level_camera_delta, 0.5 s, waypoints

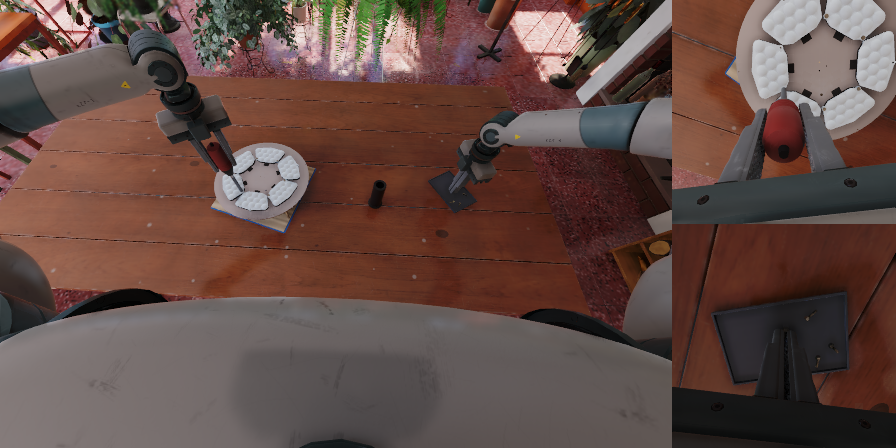R 409 696 468, 0 100 0, 18 0 -98, 2. L -298 505 421, 0 100 0, 89 0 45, 36. Base. Camera 711, 0 90 43, 100 0 0

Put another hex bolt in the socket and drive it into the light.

R480470505501483508498 L500506500499500500464 B500500500
